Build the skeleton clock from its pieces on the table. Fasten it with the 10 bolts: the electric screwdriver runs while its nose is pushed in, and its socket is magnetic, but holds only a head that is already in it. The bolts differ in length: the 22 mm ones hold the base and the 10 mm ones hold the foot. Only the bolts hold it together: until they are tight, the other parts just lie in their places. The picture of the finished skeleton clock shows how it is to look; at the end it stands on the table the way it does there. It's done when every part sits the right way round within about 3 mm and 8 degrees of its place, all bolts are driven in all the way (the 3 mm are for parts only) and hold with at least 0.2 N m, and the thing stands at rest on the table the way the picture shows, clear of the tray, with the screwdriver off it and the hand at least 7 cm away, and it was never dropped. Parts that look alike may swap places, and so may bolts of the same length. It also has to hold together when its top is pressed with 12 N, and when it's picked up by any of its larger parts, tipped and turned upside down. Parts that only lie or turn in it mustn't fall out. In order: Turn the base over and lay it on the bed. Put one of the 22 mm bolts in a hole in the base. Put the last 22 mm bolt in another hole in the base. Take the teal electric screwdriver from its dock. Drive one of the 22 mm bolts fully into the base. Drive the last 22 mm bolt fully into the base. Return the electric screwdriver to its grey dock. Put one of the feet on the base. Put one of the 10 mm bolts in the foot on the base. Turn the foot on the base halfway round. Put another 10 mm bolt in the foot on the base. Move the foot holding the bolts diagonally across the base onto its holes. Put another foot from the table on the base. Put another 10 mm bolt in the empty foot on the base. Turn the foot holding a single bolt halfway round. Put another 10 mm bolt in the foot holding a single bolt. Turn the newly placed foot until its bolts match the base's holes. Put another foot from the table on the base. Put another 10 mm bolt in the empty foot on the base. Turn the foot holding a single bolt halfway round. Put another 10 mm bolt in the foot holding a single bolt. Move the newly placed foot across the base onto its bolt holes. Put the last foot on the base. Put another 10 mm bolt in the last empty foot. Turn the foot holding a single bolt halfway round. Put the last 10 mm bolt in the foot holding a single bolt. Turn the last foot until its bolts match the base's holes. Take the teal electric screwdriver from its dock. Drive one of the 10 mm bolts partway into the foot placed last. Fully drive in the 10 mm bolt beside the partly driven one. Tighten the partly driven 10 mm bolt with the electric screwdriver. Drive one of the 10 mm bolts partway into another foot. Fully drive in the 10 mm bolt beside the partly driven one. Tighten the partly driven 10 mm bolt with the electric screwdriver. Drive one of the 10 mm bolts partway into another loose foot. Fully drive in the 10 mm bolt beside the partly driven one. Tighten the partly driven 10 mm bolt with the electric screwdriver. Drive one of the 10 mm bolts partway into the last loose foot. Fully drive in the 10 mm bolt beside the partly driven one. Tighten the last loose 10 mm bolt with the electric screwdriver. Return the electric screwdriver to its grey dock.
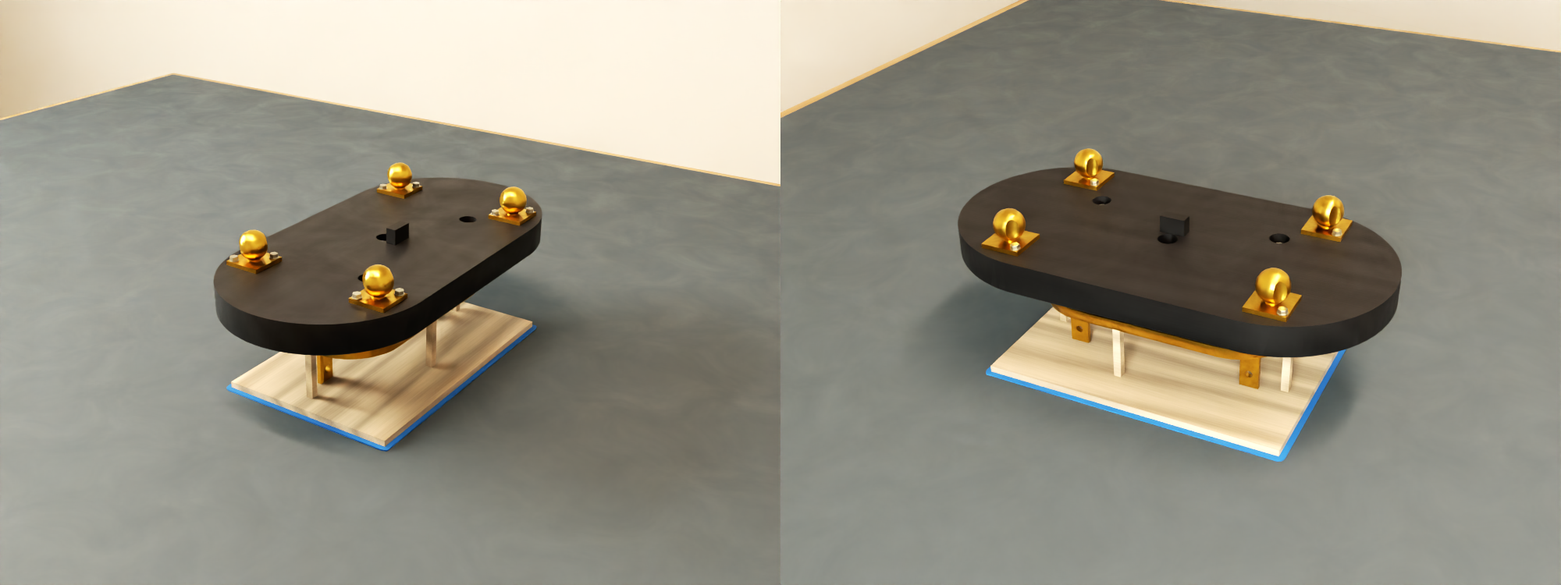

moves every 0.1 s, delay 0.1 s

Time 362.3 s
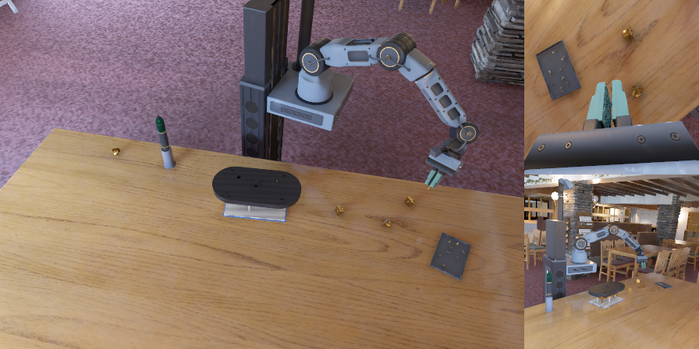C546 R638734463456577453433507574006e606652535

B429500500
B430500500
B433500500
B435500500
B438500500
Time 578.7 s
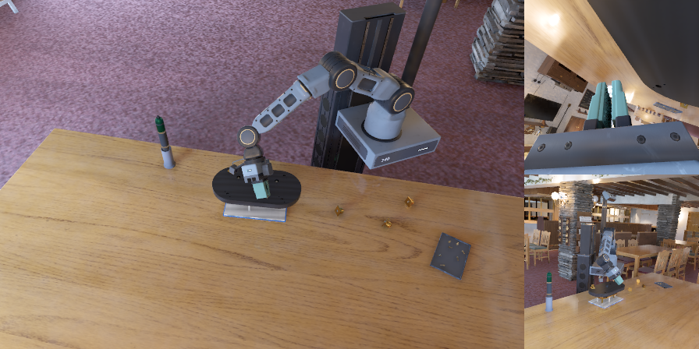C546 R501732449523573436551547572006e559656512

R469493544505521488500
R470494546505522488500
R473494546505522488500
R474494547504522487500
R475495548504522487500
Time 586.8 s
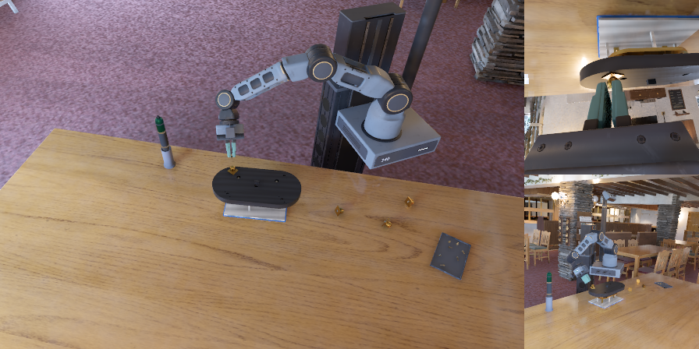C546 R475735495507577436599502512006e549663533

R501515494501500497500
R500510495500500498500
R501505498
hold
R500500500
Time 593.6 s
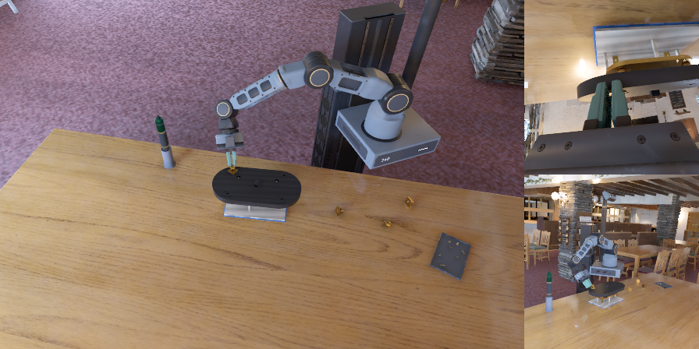C546 R475743492509577436599498512006e547669532

R500502500
R500503500
hold
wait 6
R500500500500500500514
R500500500500500500506
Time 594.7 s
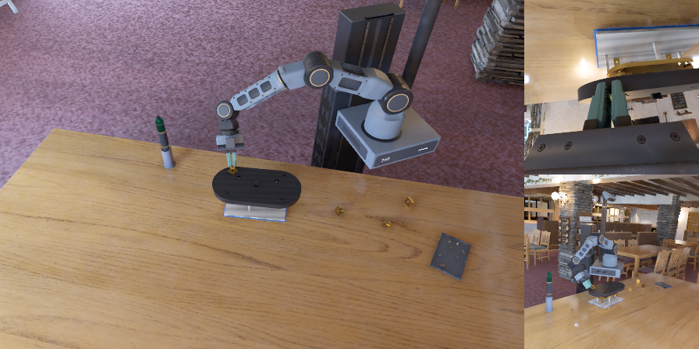C546 R475744492509577436599498511006e547669532

hold
hold
hold
R500498502
R500495504
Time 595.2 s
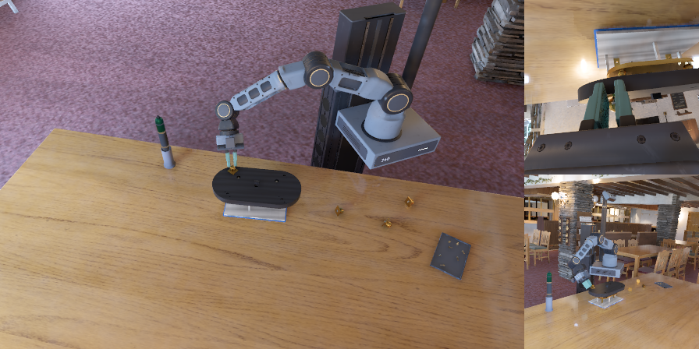C546 R475744492509577436599498511012e547669532

R499493505
R499493505
R500495504
hold
hold
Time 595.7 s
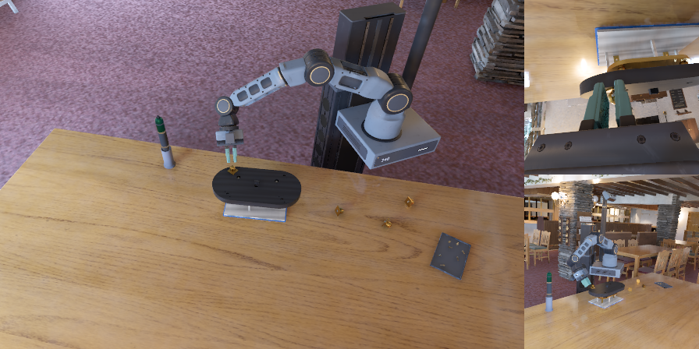C546 R475741495509577436599498511012e548667533

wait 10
R500499500501499500504
R501495498502499500500
R502488495504498500505
R504479493508496500500
R505477491513495499511
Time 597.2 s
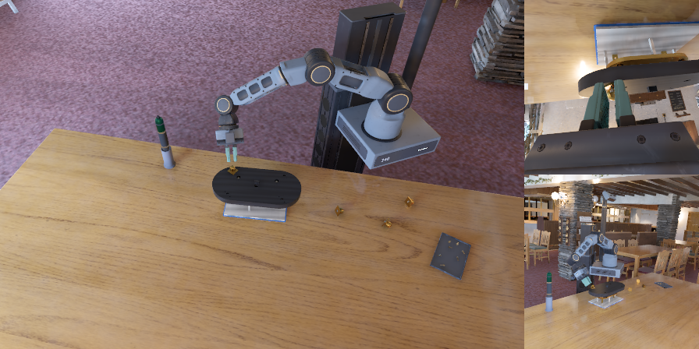C546 R475738494510579439599498513012e548666532

R506486490520497499500
R505497489525499500505
R502502490527501503500
R498505491527502506504
R495505492523503509500
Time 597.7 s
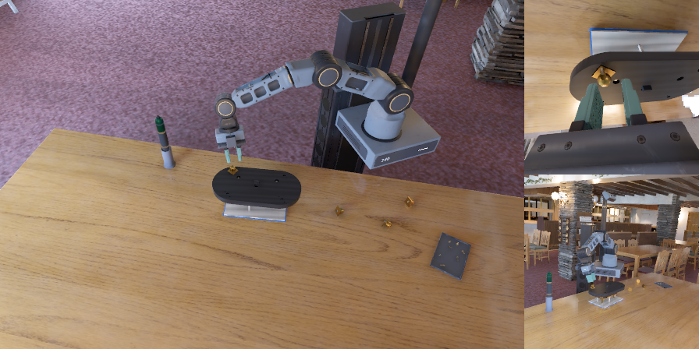C546 R478732489512596474599492515028e552663522

R495506493518502509500
R497506496510501505500
R499506499
hold
R501501500
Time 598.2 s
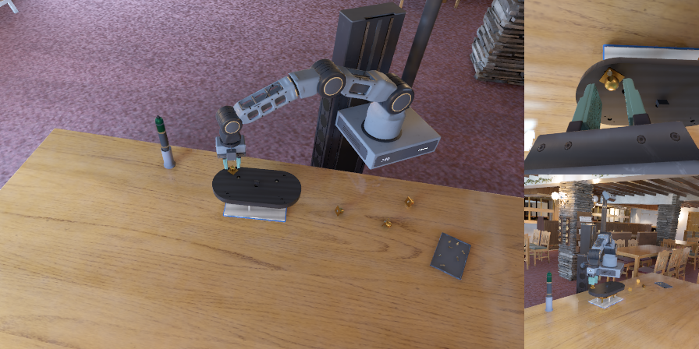C546 R476735486501600501599499510032e553665514

hold
hold
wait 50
R500503500
R500506500
R500509500
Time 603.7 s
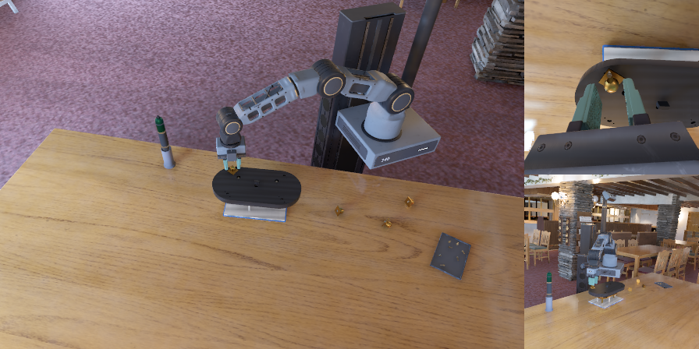C546 R476737486501600500599499511032e553665514

R500510500
R500509500
R500506500
R500503500
hold
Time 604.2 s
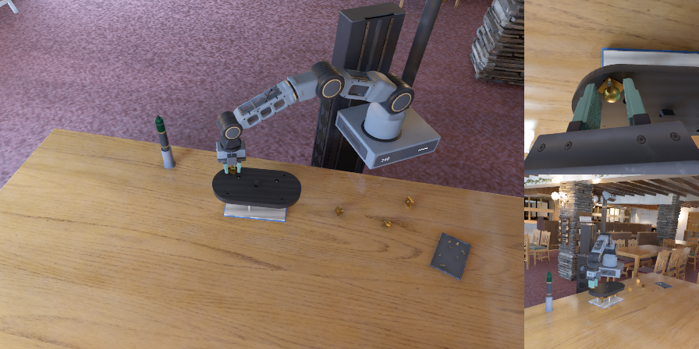C546 R476741486501600500599499511032e552667514

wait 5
R500500500500500500496
hold
hold
hold
R500500500500500500496
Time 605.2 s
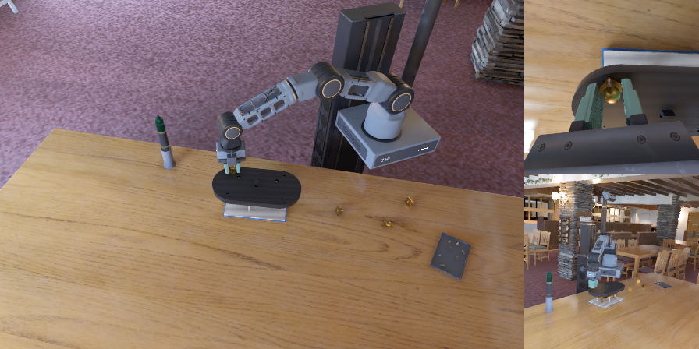C546 R476741486501600500599499511028e552667514

hold
R500500500500500500496
hold
R500500500500500500496
hold
R500500500500500500496
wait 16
R500499500
R500496500
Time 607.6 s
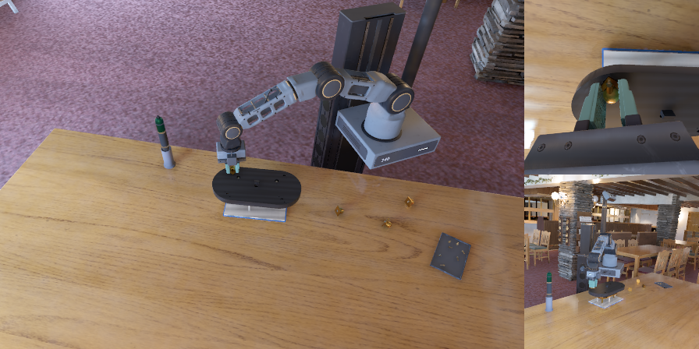C546 R476741486501600500599499511020e552667514

R500493501500498500500
R500493501500488500500
R500495500500478500500
R500498499500469500500
R500499500500463500500
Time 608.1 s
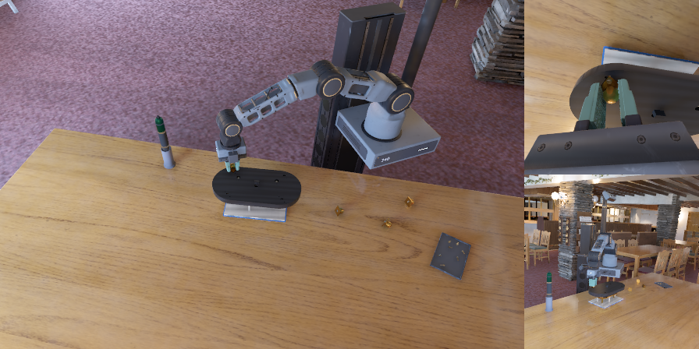C546 R476738486501600501596499528020e552666514

R500500500500462500500
R500500500500462500500
R501500500500462500500
R501500500500461500500
R500499500499461500500
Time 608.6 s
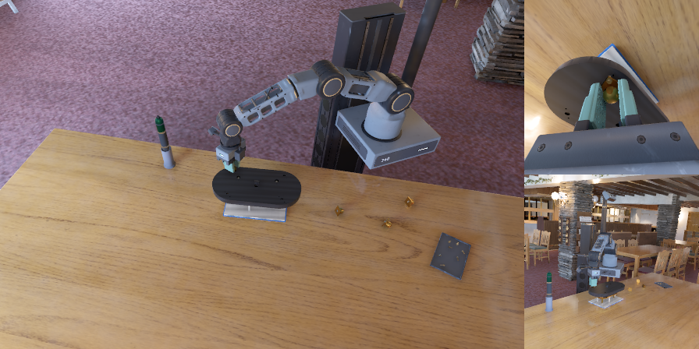C546 R476738486500600501553499585020e553666514

R500499500499462500500
R500500501500462501500
R500500500500462501500
R500499500500462500500
R500500500501461500500
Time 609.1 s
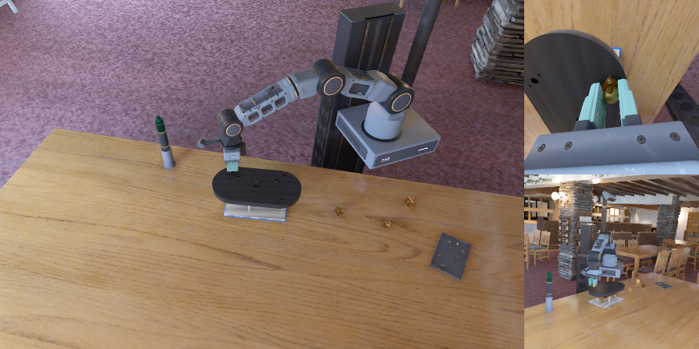C546 R476738486499600500482500598020e553665514

R500500500501462500500
R500499500500462500500
R500499500500462500500
R500500500500461500500
R501500500500461500500
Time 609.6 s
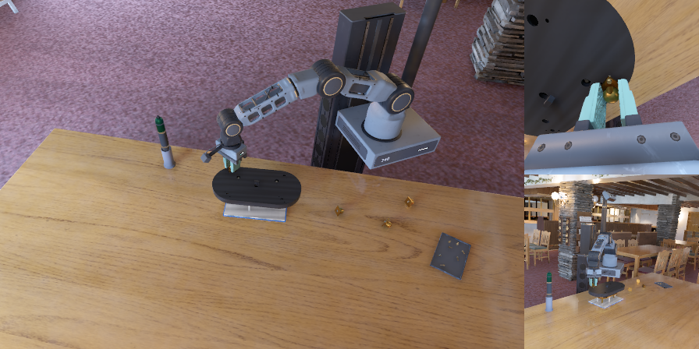C546 R476738486499600500420499560020e553665514

R500500500500462501500
R500499500500466501500
R500499500500471500500
R500500500500479500500
R500500501500488500500
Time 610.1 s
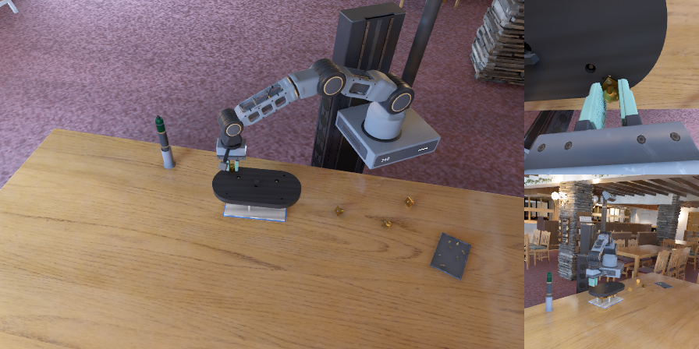C546 R476738486499600499400499497020e553665514

R500500500501494500500
hold
R501500500500500500500
hold
hold
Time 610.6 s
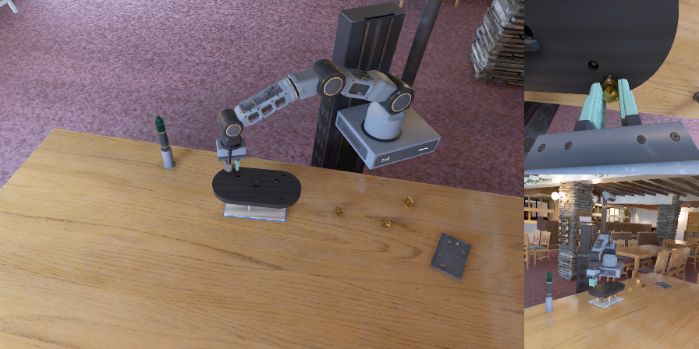C546 R476738486499600500401499485020e553665514

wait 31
R500500500
R500502500
R500504500
R500504500
R500503500
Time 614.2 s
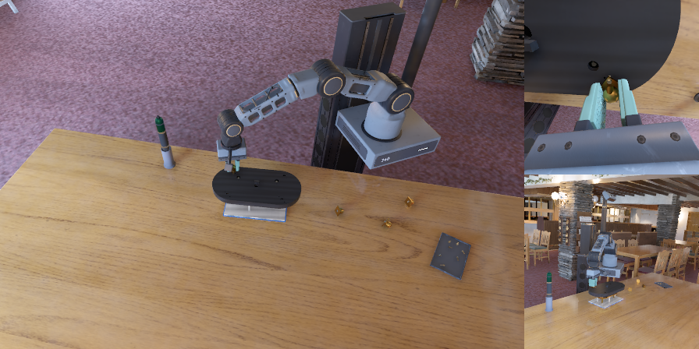C546 R476739486499600500401499485020e553665514

R500502500
R500502500
hold
hold
hold
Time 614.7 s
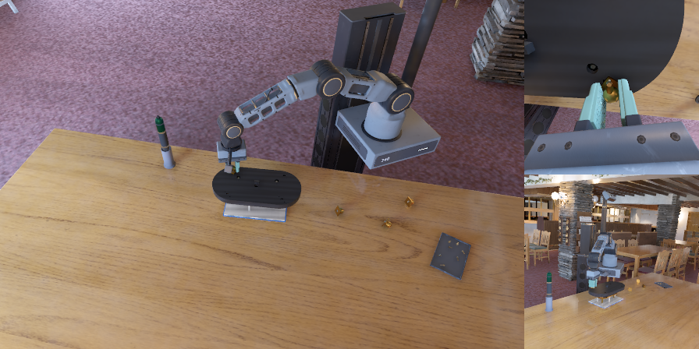C546 R476741486499600500401499485020e552666514

hold
R501500500
R501501500
R500502500
hold
R500501501
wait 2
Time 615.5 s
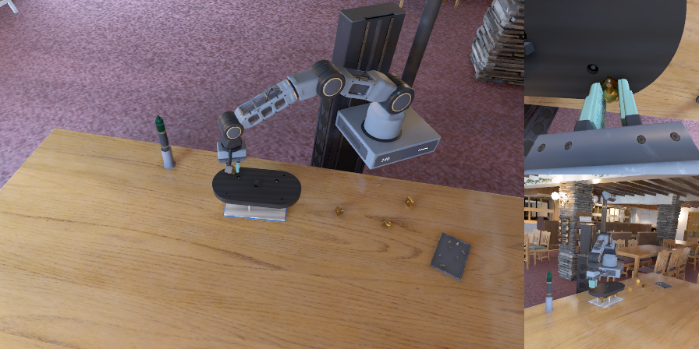C546 R476741486499600500401499485020e552666514

R500501500
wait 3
R500501500500500500514
R500501500500500500512
hold
hold
R500500500
hold
R500498500
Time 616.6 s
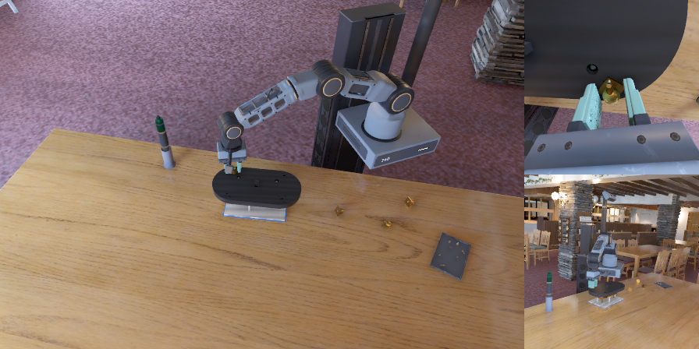C546 R476741486499600500401499485032e552666514

R500492500
R500487500
R500486500
R500488500
hold
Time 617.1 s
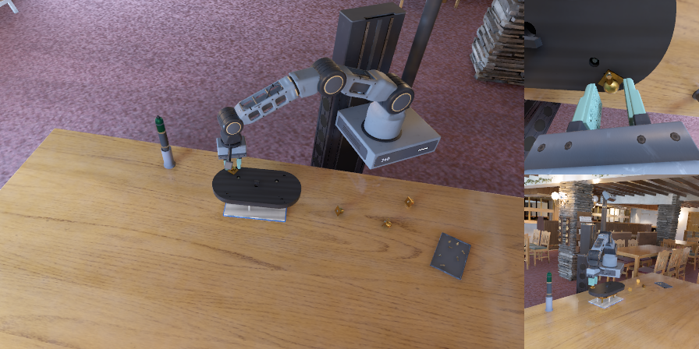C546 R476736486499600500401499485032e553664515

hold
hold
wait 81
R501499498
R503499493499499500500
R506499486497497499503
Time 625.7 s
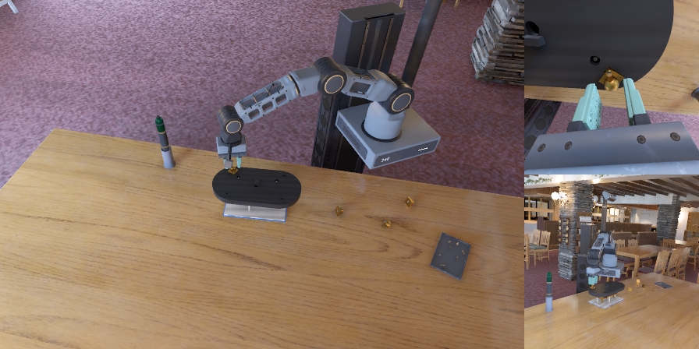C546 R476735486499600500401499485032e553664515

R512498475495495499500
R517497465493494499500
R521496457491493498500
R524497453490492497497
R527498452490492497496
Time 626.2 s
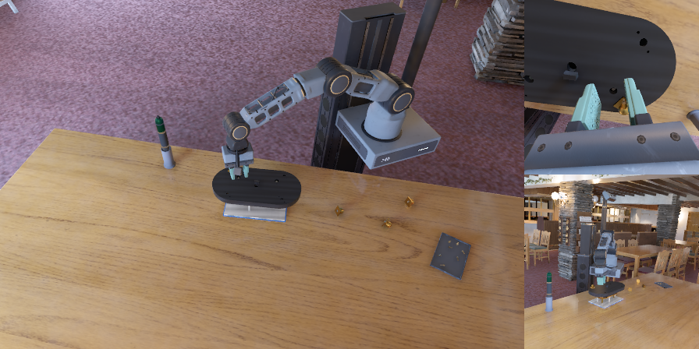C546 R484734470502599489403499476035e557661510

R529500455490493497500
R531500455489493497500
R532500456490493498500
R535500457490493498500
R536500458490494497496
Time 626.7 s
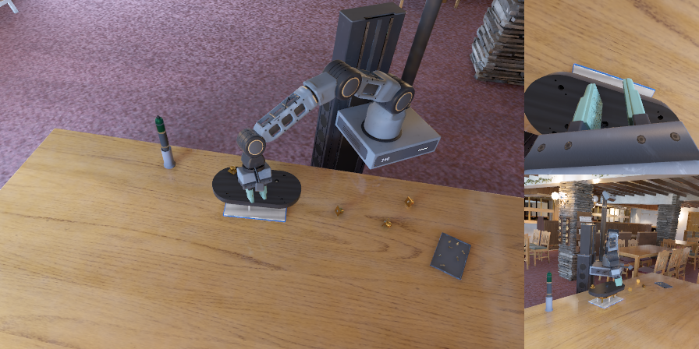C546 R500734444509595471407498463031e562659502

R537499459490494497500
R537499461491495497500
R538498462491495497500
R539498463491495497496
R541498464491496497500
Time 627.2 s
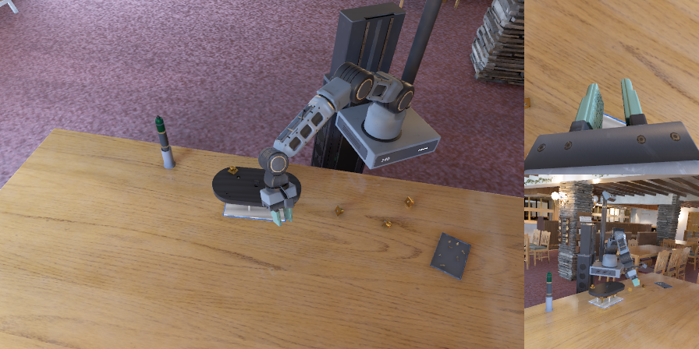C546 R520734422518588456412495453027e570656495

R542497466491496497500
R543497468491496496500
R544497470492497496500
R545496471492497497500
R547495473492497497497
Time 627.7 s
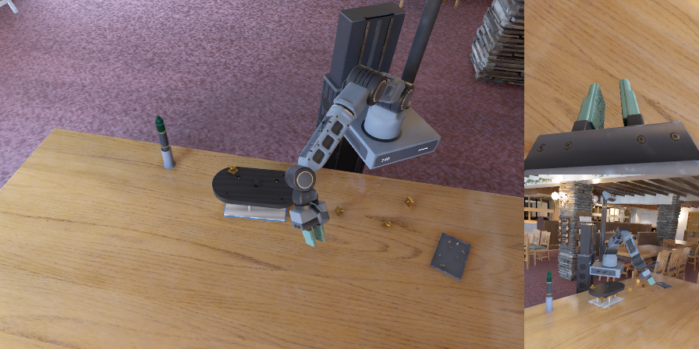C546 R543732403527578444415492448023e578654489

R548495475493498497507
R548495477493498497500
R548496479493499497500
R549497482494499496500
R550498485495499496500
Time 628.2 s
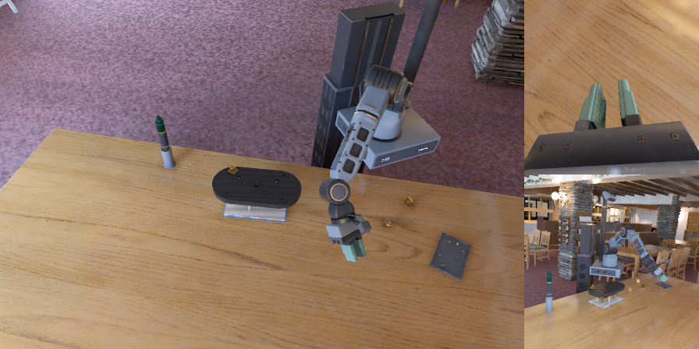C546 R570730389533568435416489446020e589651484

R551498487496500497497
R552500490497501497500
R553502493497501497496
R553503496498501498506
R552505500500501498500
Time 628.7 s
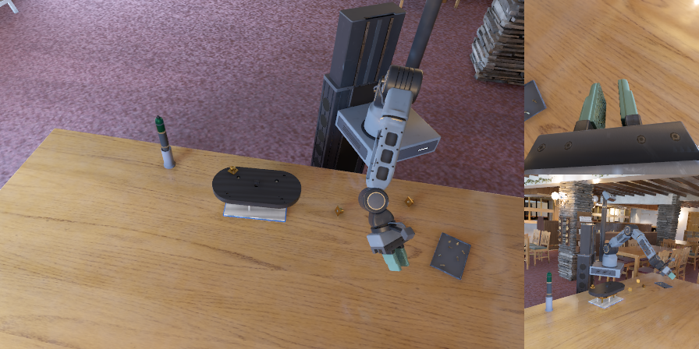C546 R599730382537561430416490447017e601648481

R553507504
R552509508501501499500
R550510512502502499500
R548512515504502500497
R546513518505501500507
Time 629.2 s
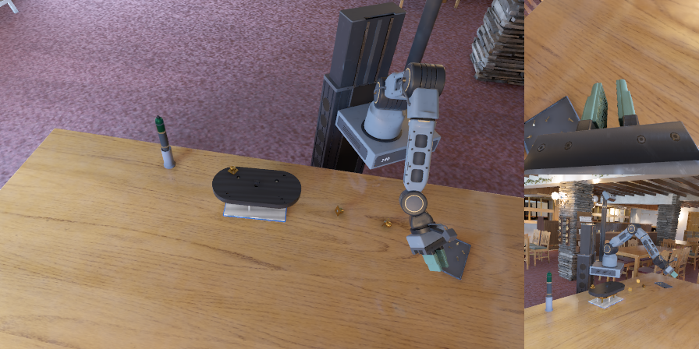C546 R628734384536561430414493450016e615645481

R546514522505501500500
R543516526506501501500
R541517530507501502506
R539516533508500502500
R536516535508500503500
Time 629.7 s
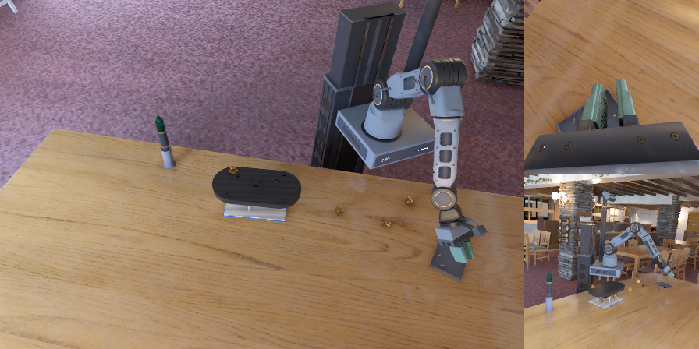C546 R652742397533569436413497451016e628643483

R532517536508500503507
R526518533508499503500
R516520522505499502500
R507520511
R502516504501500500500
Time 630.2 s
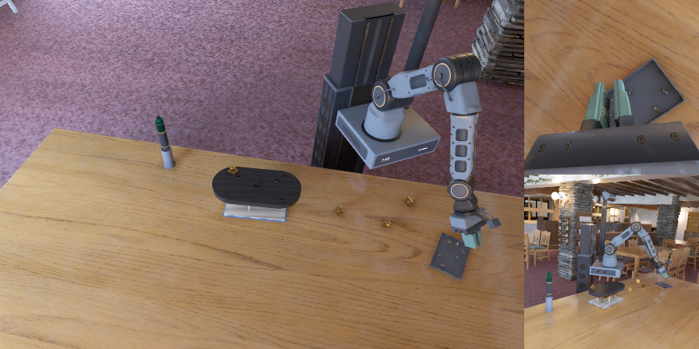C546 R668752414530579446413499451010e638642486

R500509501
hold
hold
hold
hold
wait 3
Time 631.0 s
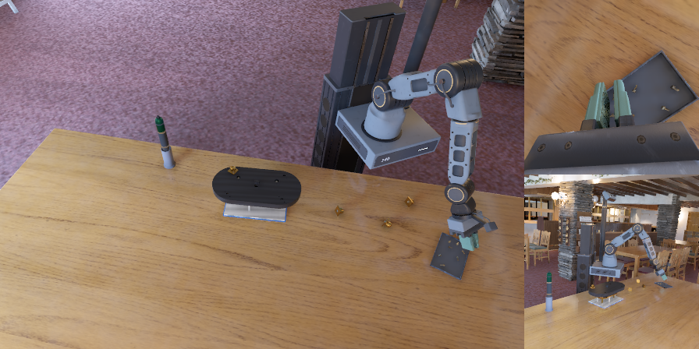C546 R668756415530579446413499451010e639645484

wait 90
R501499498499498500500
R501497496498496499500
R502493493496492499500
R503489490493487499500
R504488490492482498500
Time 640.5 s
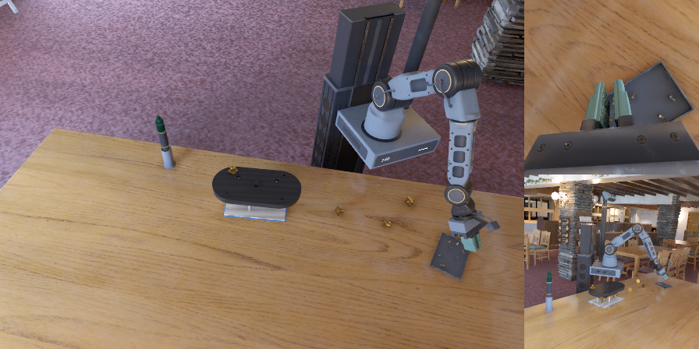C546 R669754413536576446418498443010e638645484

R504488493493478498500
R502489500496477499500
R499492506498476500500
R495495511501475501500
R490499516504476502500
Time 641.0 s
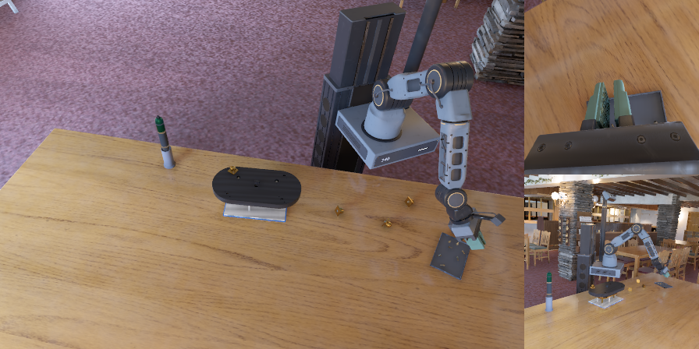C546 R670748412558571459449493414010e632645482

R485503519505477504500
R480507520506479507500
R483512515506485506500
R490518509504492503500
R496517504502497502500
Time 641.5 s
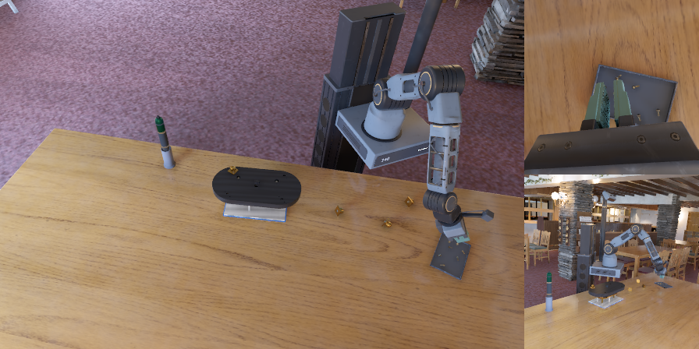C546 R662752421561579489482500402010e626646480

R499511501500499501500
R500506500
hold
R500500500
hold
hold
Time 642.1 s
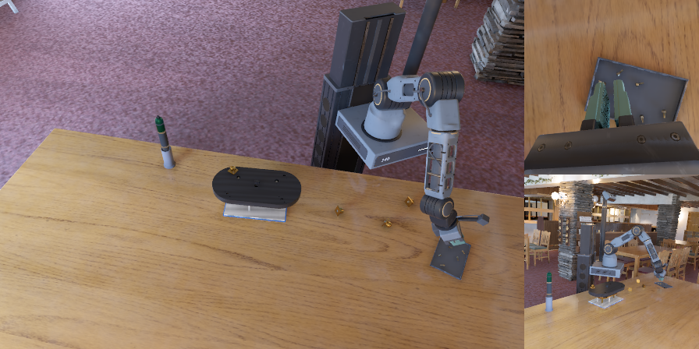C546 R661757422560579490484500401010e626649477

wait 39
R500503500
R500507500500499500500
R499511500500498500500
R499512500500498500500
R500510500500498500500
R500508500
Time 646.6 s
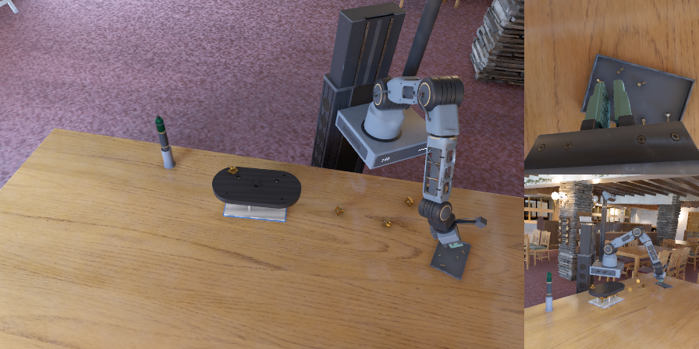C546 R661761422560579492486500401010e626652475

hold
hold
hold
R500500500
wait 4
R500502500
R500503500
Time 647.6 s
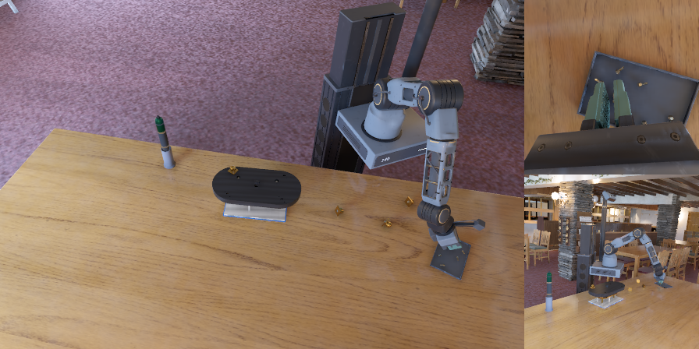C546 R661763422561579492487500401010e626654474

R500503500
R500503500
R500504499
R500503499
R500500500
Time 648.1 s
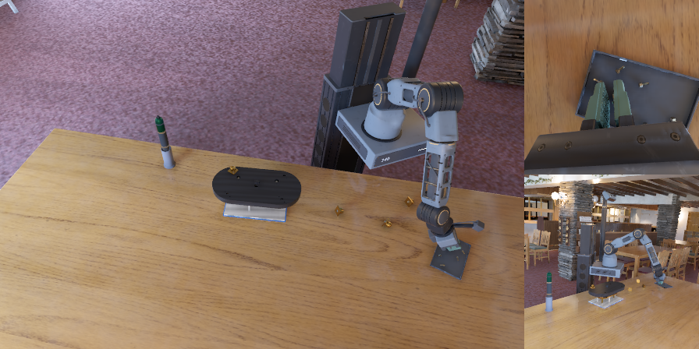C546 R661765422561579492487500401010e626655473

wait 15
R500500500500500500497
hold
hold
R500500500500499500507
R500500500500499500507
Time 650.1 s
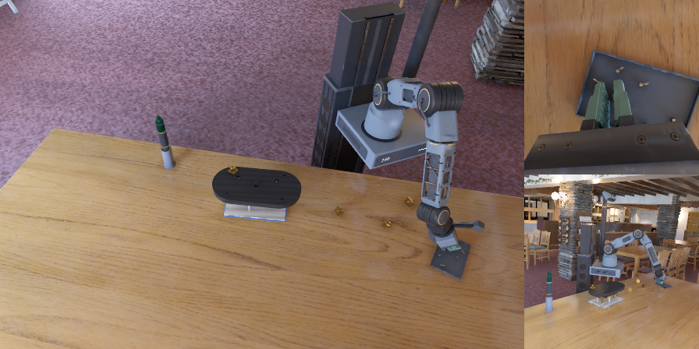C546 R661765422561579492487500401009e626655473

R500500500500500500507
hold
hold
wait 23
R500499500500500500490
R500496500
